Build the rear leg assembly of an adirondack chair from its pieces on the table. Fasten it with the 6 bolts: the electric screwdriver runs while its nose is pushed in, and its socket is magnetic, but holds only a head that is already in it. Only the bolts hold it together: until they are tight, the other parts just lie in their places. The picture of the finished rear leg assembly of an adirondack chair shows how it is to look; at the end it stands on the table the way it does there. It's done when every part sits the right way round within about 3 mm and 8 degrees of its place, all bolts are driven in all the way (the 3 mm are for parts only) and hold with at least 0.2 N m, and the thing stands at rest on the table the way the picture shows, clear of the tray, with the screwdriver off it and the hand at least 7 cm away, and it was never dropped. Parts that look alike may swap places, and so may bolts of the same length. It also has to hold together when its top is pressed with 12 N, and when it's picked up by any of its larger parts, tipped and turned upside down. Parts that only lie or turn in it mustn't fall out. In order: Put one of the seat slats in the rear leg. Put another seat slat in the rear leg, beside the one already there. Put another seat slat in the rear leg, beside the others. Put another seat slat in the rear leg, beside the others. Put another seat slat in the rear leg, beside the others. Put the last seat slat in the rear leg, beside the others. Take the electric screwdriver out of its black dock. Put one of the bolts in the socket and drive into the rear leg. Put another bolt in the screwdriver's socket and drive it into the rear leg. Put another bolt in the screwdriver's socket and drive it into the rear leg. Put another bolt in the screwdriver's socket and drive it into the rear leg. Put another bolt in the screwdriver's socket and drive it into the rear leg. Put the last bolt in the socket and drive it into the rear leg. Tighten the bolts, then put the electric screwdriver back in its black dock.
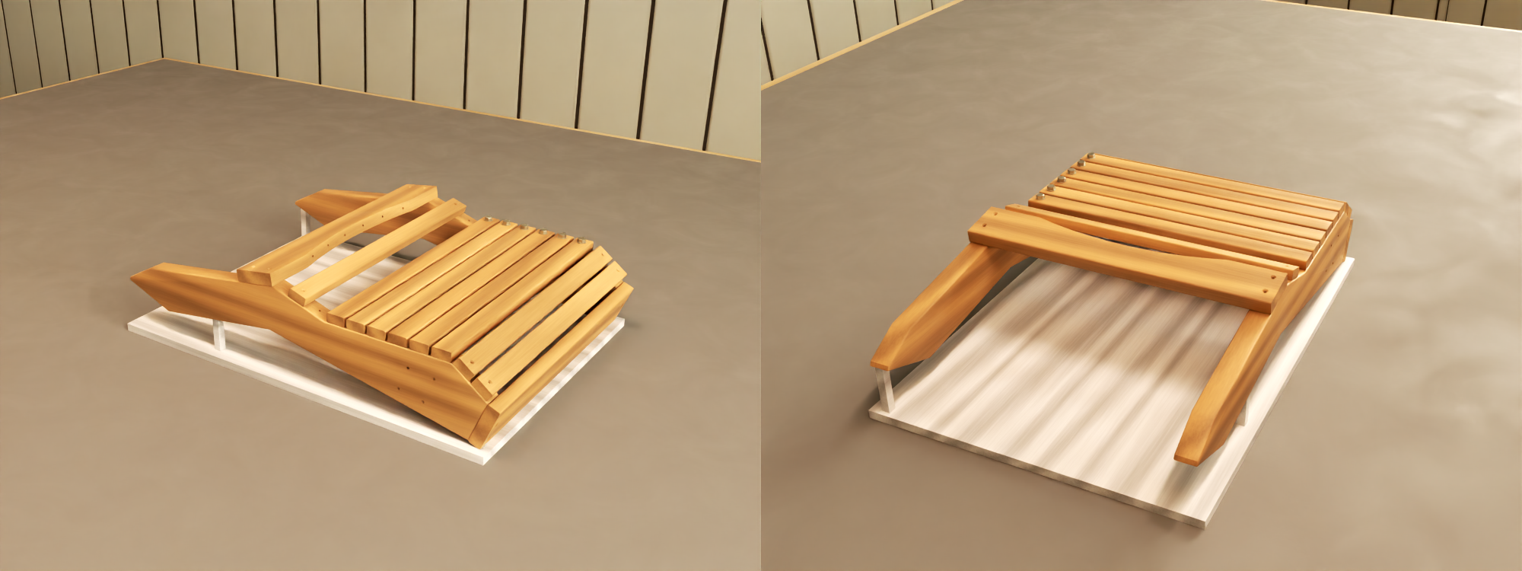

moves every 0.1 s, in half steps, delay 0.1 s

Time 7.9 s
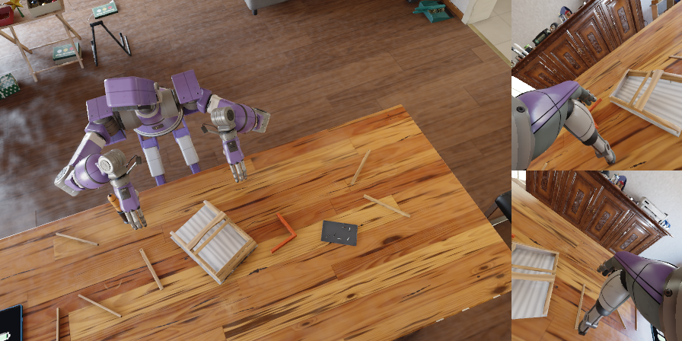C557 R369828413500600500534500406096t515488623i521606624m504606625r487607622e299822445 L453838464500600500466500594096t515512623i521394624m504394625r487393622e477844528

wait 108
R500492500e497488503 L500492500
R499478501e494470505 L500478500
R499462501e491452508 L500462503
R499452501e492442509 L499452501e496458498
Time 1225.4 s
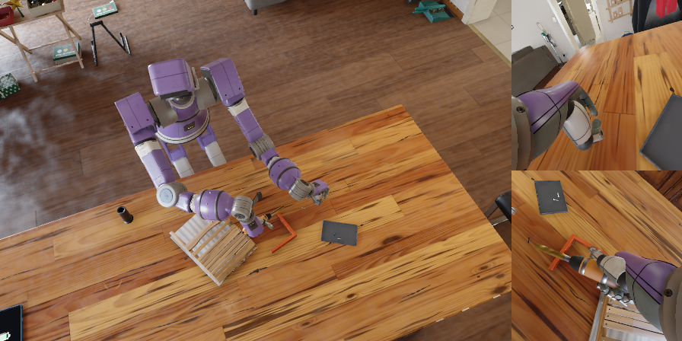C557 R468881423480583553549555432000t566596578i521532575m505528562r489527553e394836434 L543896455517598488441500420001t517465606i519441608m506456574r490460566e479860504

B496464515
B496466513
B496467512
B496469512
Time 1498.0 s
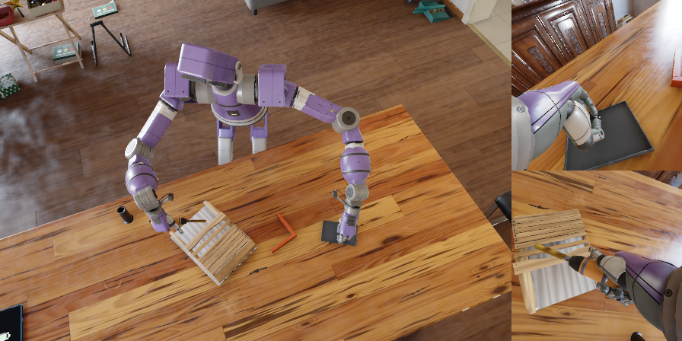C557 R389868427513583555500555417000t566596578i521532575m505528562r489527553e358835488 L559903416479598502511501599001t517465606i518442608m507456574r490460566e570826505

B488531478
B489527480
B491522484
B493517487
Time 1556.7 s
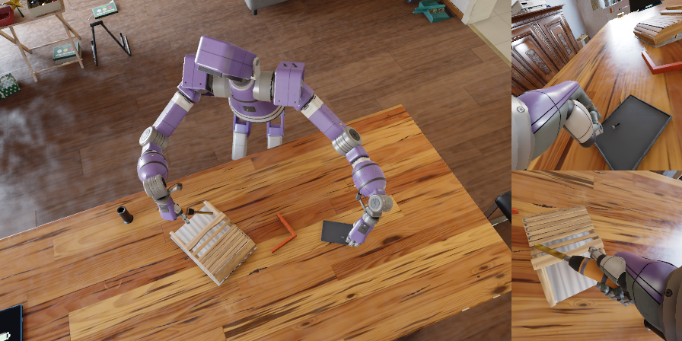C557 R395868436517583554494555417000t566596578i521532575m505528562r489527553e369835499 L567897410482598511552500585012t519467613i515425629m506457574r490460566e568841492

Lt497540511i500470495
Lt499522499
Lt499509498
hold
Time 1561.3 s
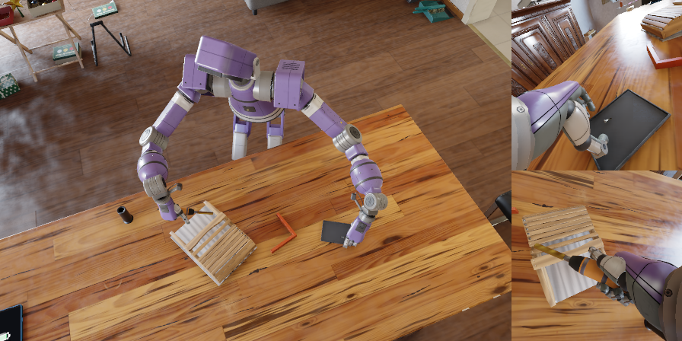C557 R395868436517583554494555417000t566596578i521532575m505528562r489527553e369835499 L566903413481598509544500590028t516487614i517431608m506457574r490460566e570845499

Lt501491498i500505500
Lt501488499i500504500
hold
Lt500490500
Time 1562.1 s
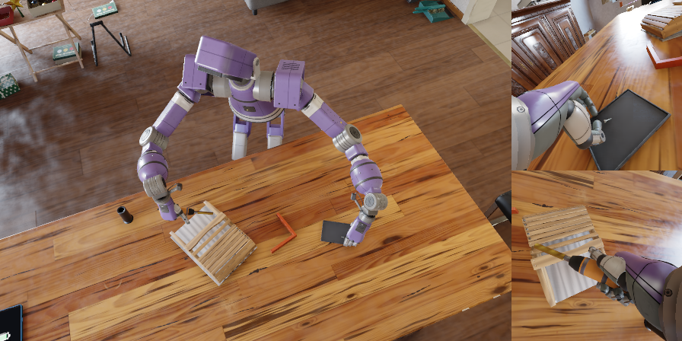C557 R395868436517583554494555417000t566596578i521532575m505528562r489527553e369835499 L566903413481598509544500590003t517468606i518442608m506457574r490460566e570845499

Lt502489495i502508495m500500497r500500497
Lt500502503i498491505m500500502r500500502
hold
Lt499503503m500500502
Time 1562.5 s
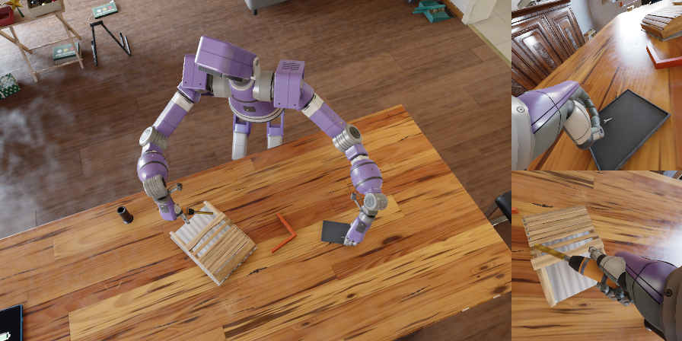C557 R395868436517583554494555417000t566596578i521532575m505528562r489527553e369835499 L566903413481598509544500590000t518461603i520449604m506457571r490460563e570845499

Lm500500502
Lt500501501
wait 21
L499500501
L487506506500494500500
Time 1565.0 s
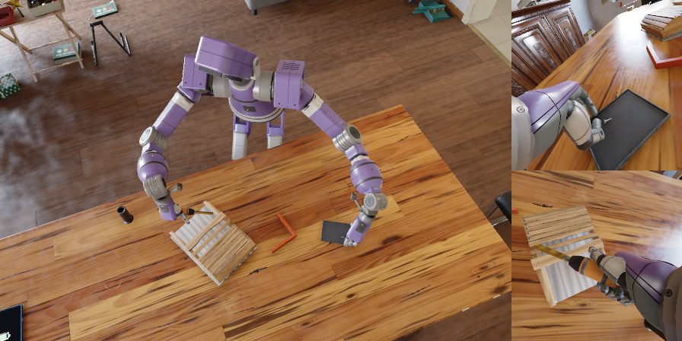C557 R395868436517583554494555417000t566596578i521532575m505528562r489527553e369835499 L566903413481598509544500590001t518465606i518441608m507457574r490460566e570845499

L475512514500488500500
L475518514500490500500
L488518508
L496514501
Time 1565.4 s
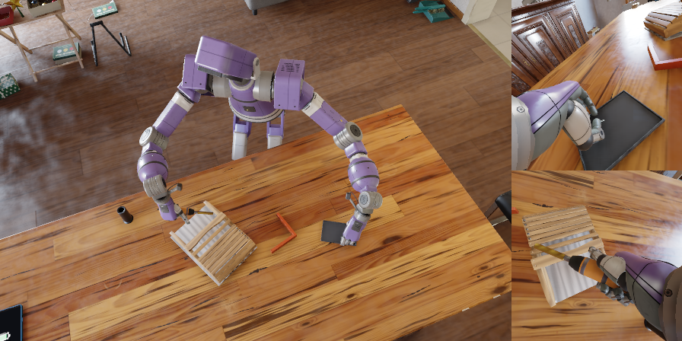C557 R395868436517583554494555417000t566596578i521532575m505528562r489527553e369835499 L563905415481598508539500592001t518465606i518441608m507457574r490460566e571847503

hold
hold
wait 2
L500502500
L500506500499498499500
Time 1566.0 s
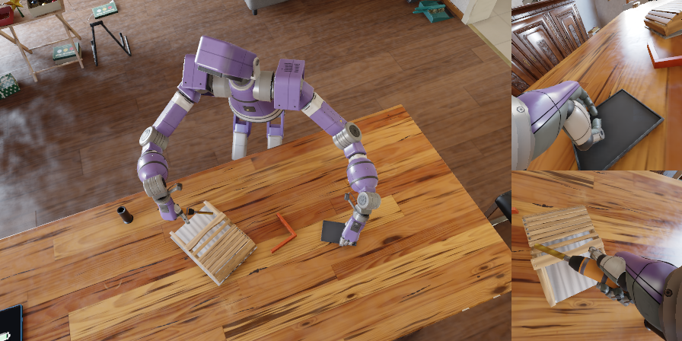C557 R395868436517583554494555417000t566596578i521532575m505528562r489527553e369835499 L562907415481598508539500592001t518465606i518441608m507457574r490460566e570847503

L500506500
L500506500
L500504500
L500504500
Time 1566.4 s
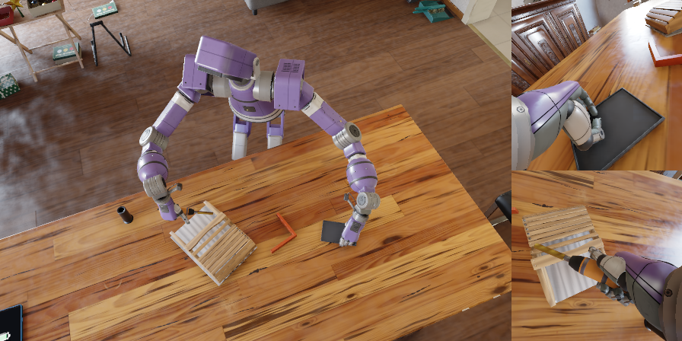C557 R395868436517583554494555417000t566596578i521532575m505528562r489527553e369835499 L562908415481598507538500593001t518465606i518442608m507457574r490460566e570848504

hold
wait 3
L501504501t500496500i501504500
Lt500495500
L501504501501500501500i501505500
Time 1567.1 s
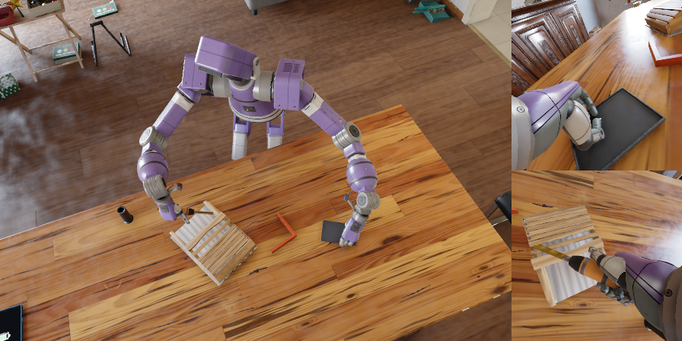C557 R395868436517583554494555417000t566596578i521532575m505528562r489527553e369835499 L562908415481598507538501593000t518462606i519444608m507457574r490460566e570848504

L500504503t500497500i500505500
Lt500497500
Lt500497500
Lt500499499i500501499
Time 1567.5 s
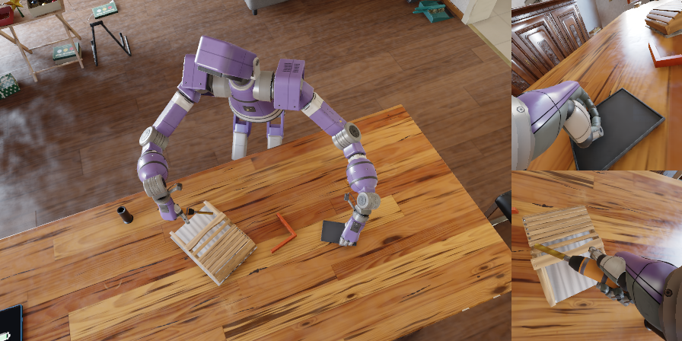C557 R395868436517583554494555417000t566596578i521532575m505528562r489527553e369835499 L562908415481598507538501593000t518460607i519447609m507457574r490460566e570848504

Lt501497497i501504497m500500497r500500497
hold
Lt500495497i501505497m500500497r500500497
Lm500500497r500500497
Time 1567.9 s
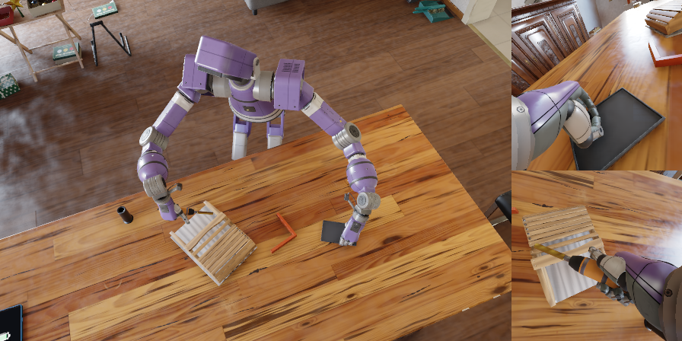C557 R395868436517583554494555417000t566596578i521532575m505528562r489527553e369835499 L562908415481598507538501593000t518460606i519448608m507457571r490460563e570848504

Lm500500497
Lt500495498m500500497r500500497
Lm500500497r500500497e486518499
L500498500m500500497
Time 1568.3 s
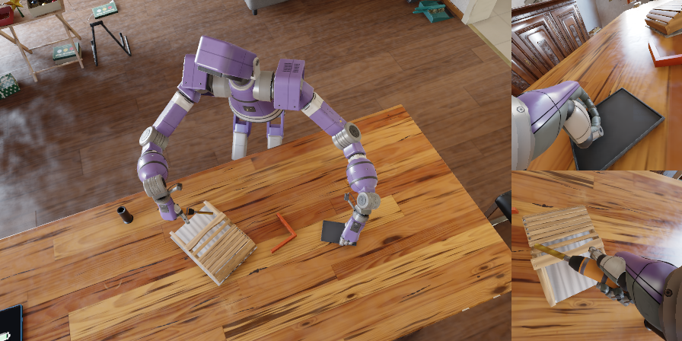C557 R395868436517583554494555417000t566596578i521532575m505528562r489527553e369835499 L562908415481598507538501592000t518460606i519448608m507457568r490459559e569849504

L500490500m500500497r500499497
L501478499m500500497
L501466501
L501472501m500499498r500499499
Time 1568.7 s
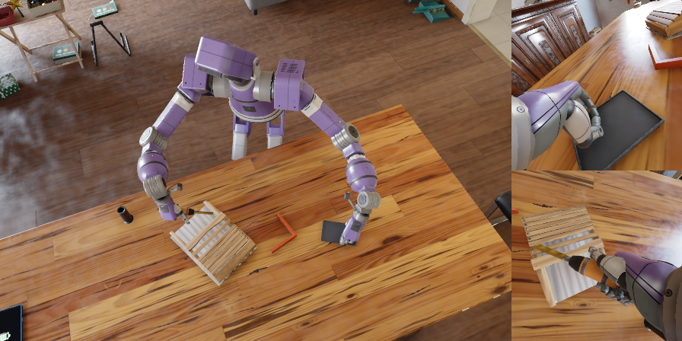C557 R395868436517583554494555417000t566596578i521532575m505528562r489527553e369835499 L562905415481598507538501593000t518460606i519447608m507457565r490459557e569850504

L500486500
Lr500498499
L500500500m500499499
hold
hold
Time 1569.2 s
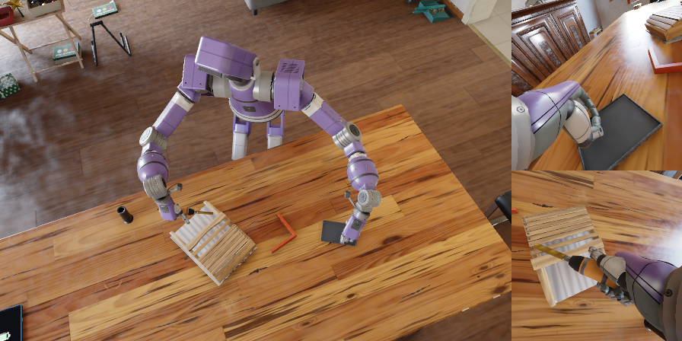C557 R395868436517583554494555417000t566596578i521532575m505528562r489527553e369835499 L562903415481598507538501593000t518460606i519447608m507455562r490456555e570848505

hold
L499500501500502500500
L496500504500510500500
R500498500500502500500 L491500508500518500500
L485502513500528500500
L482502516500532500500
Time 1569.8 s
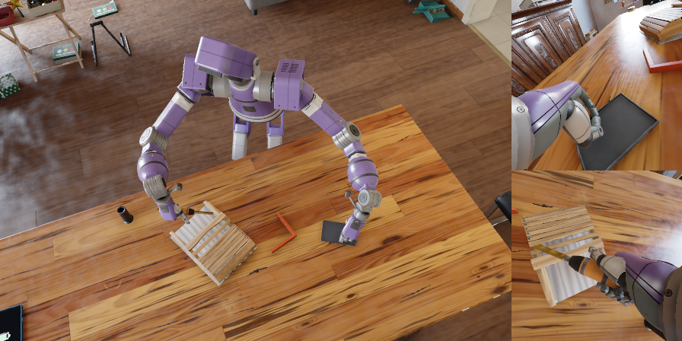C557 R395868436517583554493555417000t566596578i521532575m505528562r489527553e369835499 L561903416481598509544500590000t518460606i519447608m507455562r490456555e570848504

L481502514500534500500
L481500514500536500500
L481500514500538500500
L482502516500536500500
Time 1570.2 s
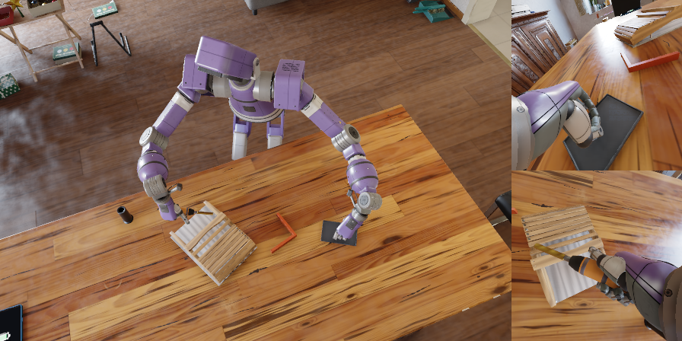C557 R395868436517583554493556417000t566596578i521532575m505528562r489527553e369835499 L558903419484598512564501577000t518460606i519447608m507455562r490456555e569848501

L482504516500536500500
L482504513501532499500
R499498499499500499500 L487504509501524499500
L491506508500514500500
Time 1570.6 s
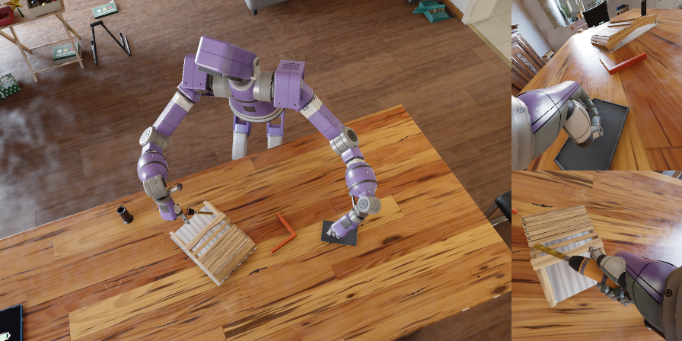C557 R395868436517583554493555417000t566596578i521532575m505528562r489527553e369835499 L554904423489598516582500557000t518460606i519447608m507455562r490456555e566847496

R500498500 L496514504501506501500
L499518501
hold
L500504500
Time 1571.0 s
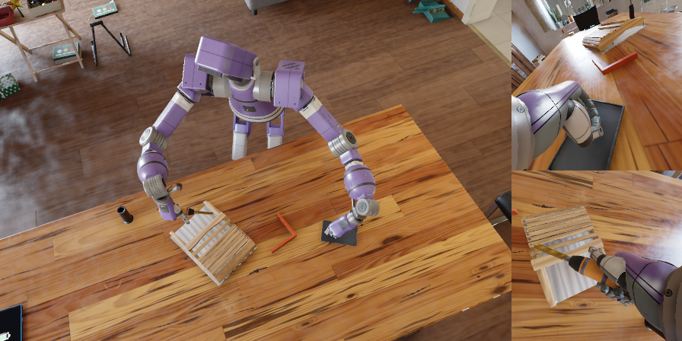C557 R395868436517583554493555417000t566596578i521532575m505528562r489527553e369835499 L553906423489598518585500553000t518460606i519447608m507455562r490456555e565848495

hold
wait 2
L500502500
L500508500
L500512500
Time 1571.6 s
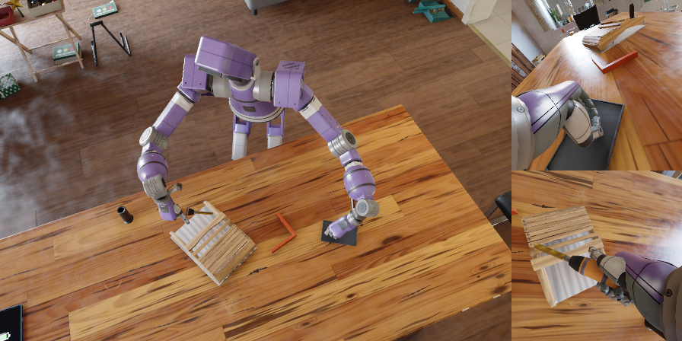C557 R395868436517583554493555417000t566596578i521532575m505528562r489527553e369835499 L553907423489598518585500553000t518460606i519447608m507455562r490456555e565848495

L500512500
L500510500
L500500500
hold
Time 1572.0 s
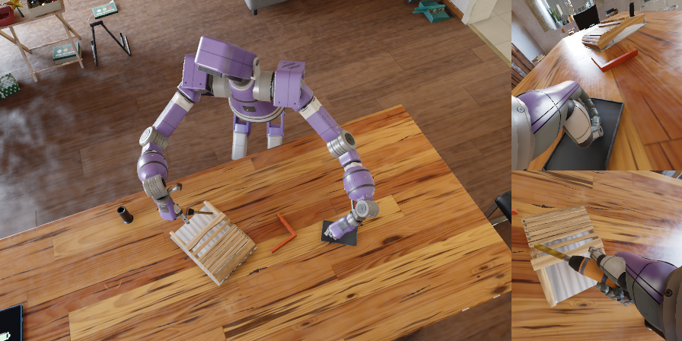C557 R395868436517583554493555417000t566596578i521532575m505528562r489527553e369835499 L553908423489598517585500553000t518460606i519447608m507455562r490456555e564848494

hold
hold
hold
hold
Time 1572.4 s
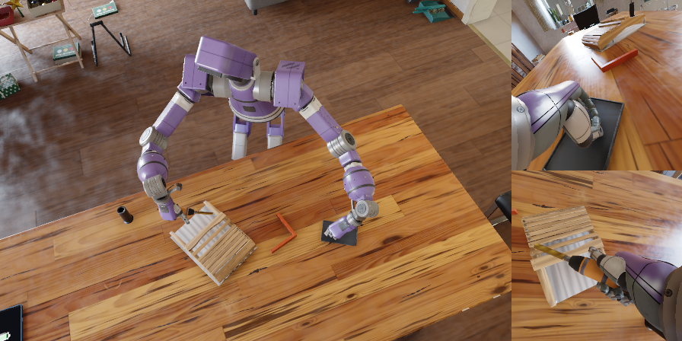C557 R395868436517583554493555417000t566596578i521532575m505528562r489527553e369835499 L553908423489598517585500553000t517460606i519447608m507455562r490456555e564848494

hold
Lt500498499i500503499
Lt499500500i500501500
Lt500501500i500499500
Lt500502500i500498500
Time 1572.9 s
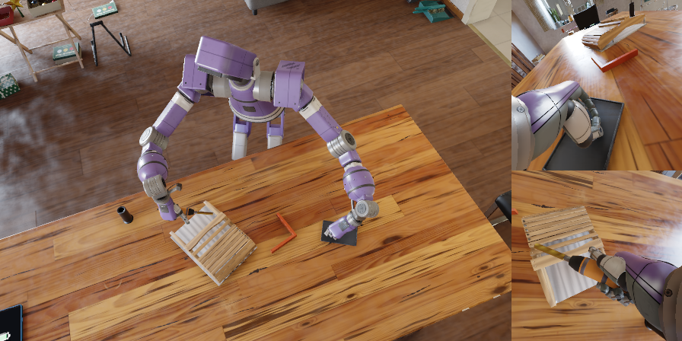C557 R395868436517583554493555417000t566596578i521532575m505528562r489527553e369835499 L553908423489598517585500553000t517460606i519447608m507455562r490456555e564848494

Lt500503500i499497500
Lt500504500i499495500m500500501
Lt500505500
hold
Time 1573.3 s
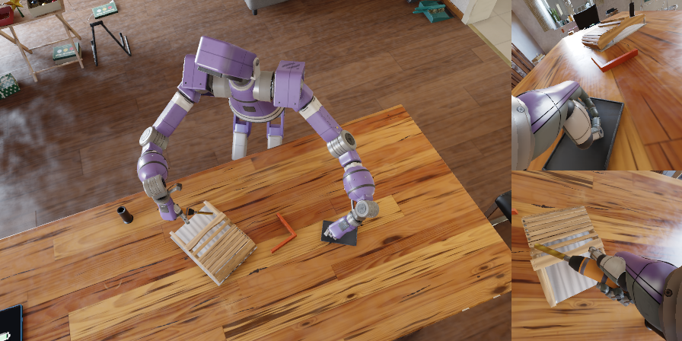C557 R395868436517583554493555417000t566596578i521532575m505528562r489527553e369835499 L553908423489598518585500553000t517463606i518443608m507455563r490456555e564848494

hold
Lt500499500
hold
hold
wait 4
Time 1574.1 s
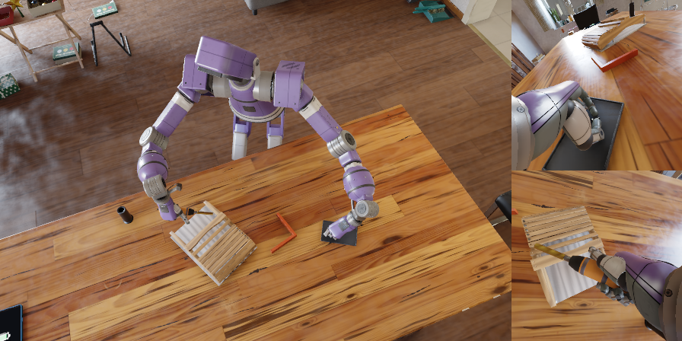C557 R395868436517583554493555417000t566596578i521532575m505528562r489527553e369835499 L553908423489598517585500553001t517465606i518442608m507455563r490456555e564848494

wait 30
R511500501 L501494501
R531504502 L501484501
R556510503 L500480500499498499500m500501503r500502504
R579514505e521512487 L497482497500494500500m500502507r500503506
R595518507e524506484 L495488494500484500500m500502508r500502507
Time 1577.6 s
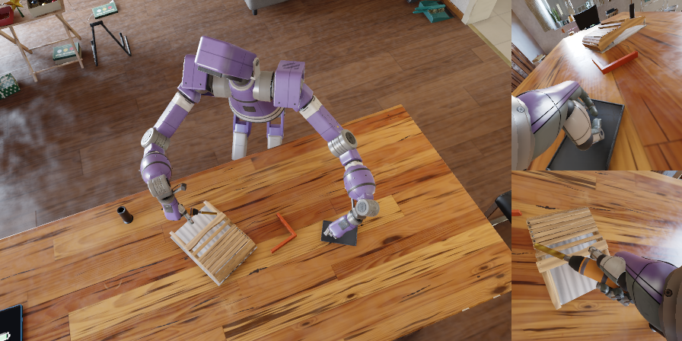C557 R403870436518583554493555417000t566596578i521532575m505528562r489527553e372837498 L553905423489598517584500554001t517465606i518442608m507456565r490458557e565848496

R602518506 L491494490500472500500m499500506r500501506
R600518504 L489498488500464500500m499500504r500501505
R600520504 L488500489499462501500
R602518506 L488498487499462501500m500500502
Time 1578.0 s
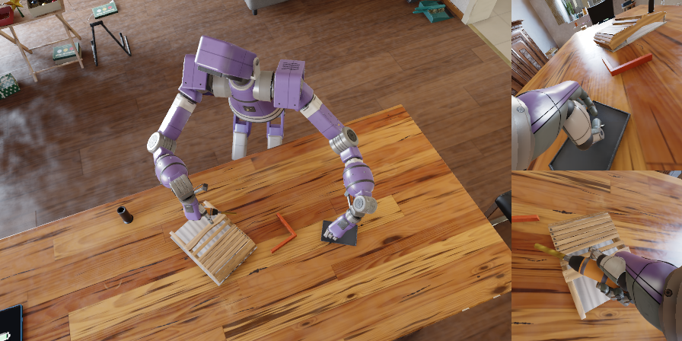C557 R421873437517583554493555417000t566596578i521532575m505528562r489527553e378839494 L551904421487598515574500567001t517465606i518441608m506457572r490460564e567849499

R603518507 L488498487500460500500
R600518507 L490500485500460500500
R596518506 L489502488500462500500
R588516505e548502479 L487500488500462500500
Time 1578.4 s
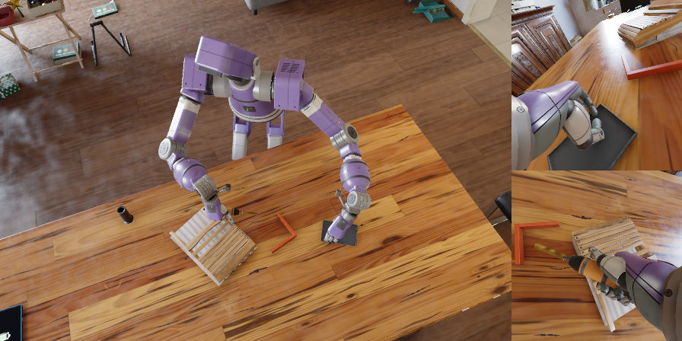C557 R442877439517582554493556417000t566596578i521532575m505528562r489527553e389843490 L549904418483598511552500585000t517465606i518441608m506457574r490460566e568851505

R575514506e532492479 L487498488500460500500
R545508503 L488498487500462500500
R520502501 L487500485500462500500
L485500486500462500500
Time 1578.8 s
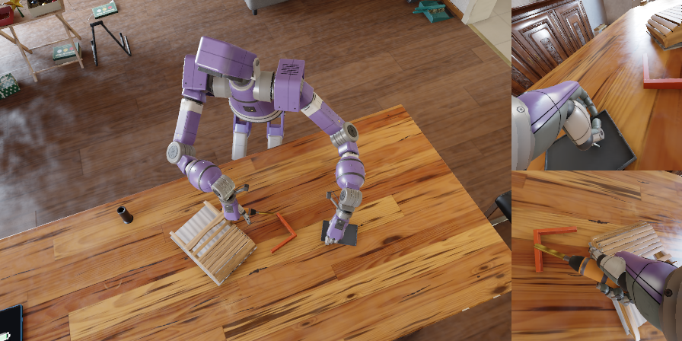C557 R457881440517582554493556417000t566596578i521532575m505528562r489527553e397843486 L546904415481598506527500596000t517465606i518441608m506457574r490460566e568853509

L487500488500460500500
L488500487499460499500
L488500487499462499500
L485500486500462500500
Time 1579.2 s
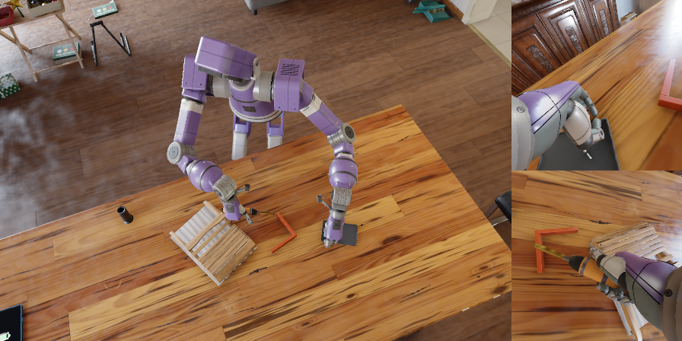C557 R457881440518583554493555417000t566596578i521532575m505528562r489527553e397843486 L543904412480598500497500600000t517465606i518441608m506457574r490460566e564858510

L485498486500462500500
L485498486500462500500
L487500488500460500500
L485500486500460500500
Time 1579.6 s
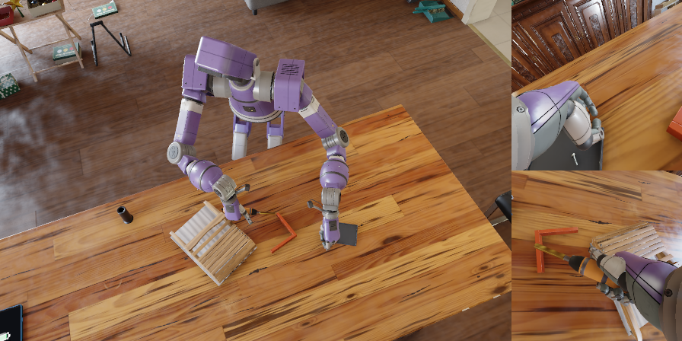C557 R457881440518583554493555417000t566596578i521532575m505528562r489527553e397843486 L541904409480598495473500596000t517465606i518441608m506457574r490460566e559862509

L485498486499460499500
L485498486499462499500
L487500488500462500500
L487500488500462500500
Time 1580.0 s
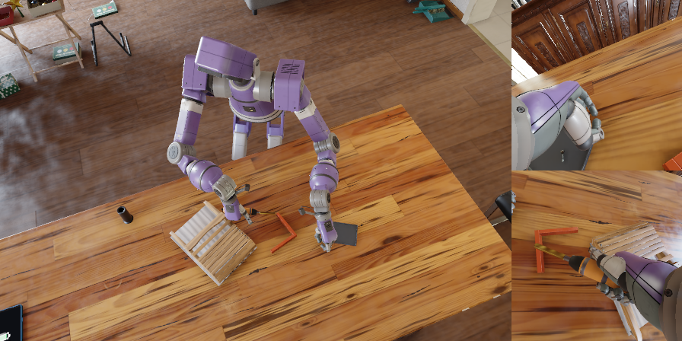C557 R457881440518583554493555417000t566596578i521532575m505528562r489527553e397843486 L538903406483598489447500585000t517465606i518441608m506457574r490460566e550867506

L485500486501462499500
L485500486501462499500
L485500486500460500500
L485500486499460499500
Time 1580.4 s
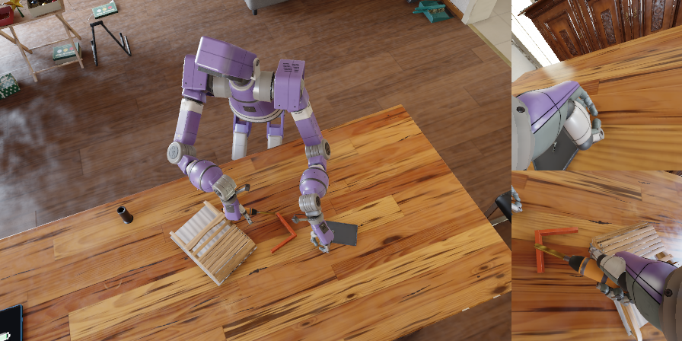C557 R457881440518583554493555417000t566596578i521532575m505528562r489527553e397843486 L536903404486598485426500568000t517465606i518441608m506457574r490460566e540869501

L485500486500462497500
L487500485501462499500
L487498485500462500500
L485498486500462500500
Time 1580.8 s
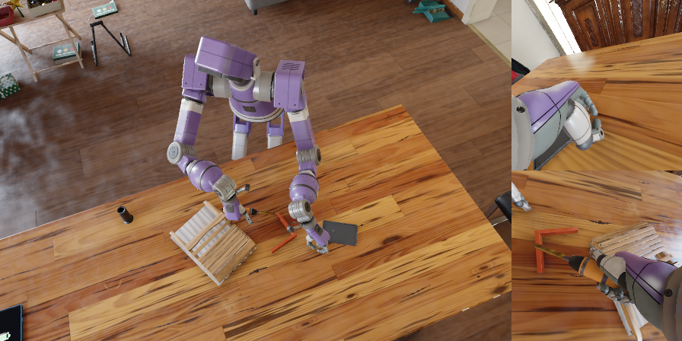C557 R457881440518583554493555417000t566596578i521532575m505528562r489527553e397843486 L533904400491598482410500544000t517465606i518441608m506457574r490460566e530869494

L485500486500462500500
L485500486500462500500
L487500485500462500500
L487500488501466499500
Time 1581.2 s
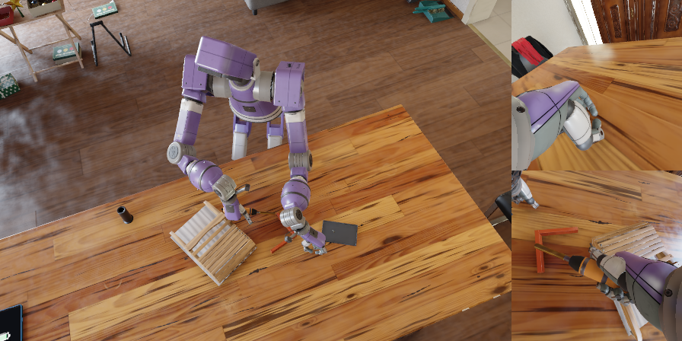C557 R457881440518583554493555417000t566596578i521532575m505528562r489527553e397843486 L530903397496598480402499518000t517465606i518441608m506457574r490460566e520866486

L489498491501472499500
L492498494500480500500
hold
hold
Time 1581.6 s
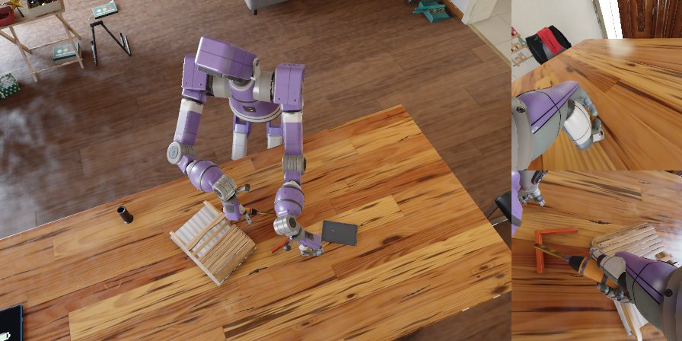C557 R457881440518583554493555417000t566596578i521532575m505528562r489527553e397843486 L528903395500598480400500498000t517465606i518441608m506457574r490460566e514860480

hold
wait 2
B500499501
B501496506
B503491513
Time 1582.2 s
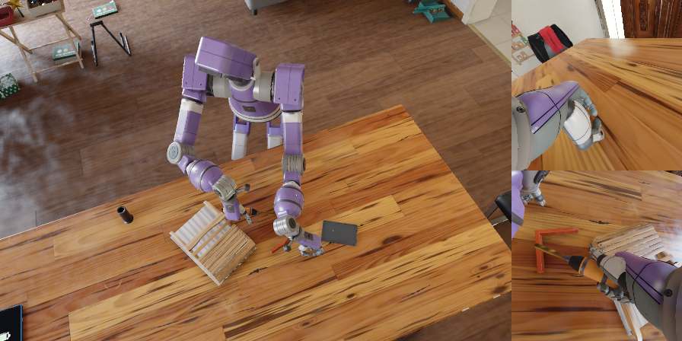C557 R457881440517583554494555417000t566596578i521532575m505528562r489527553e397843486 L528903395500598480400500497000t517465606i518441608m506457574r490460566e513860479

B504485521
B506480529
B507475536
B509471542
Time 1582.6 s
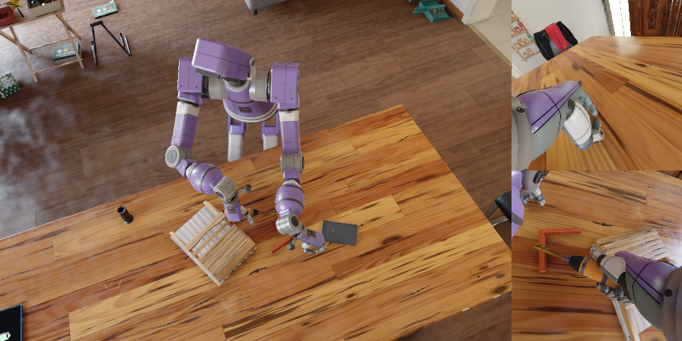C557 R458880438514583555499555417000t566596578i521532575m505528562r489527553e396843482 L532903399501598480400499490000t517465606i518441608m506457574r490460566e512860481

B510468546
B511466550
B511463553
L500500500 B511462554
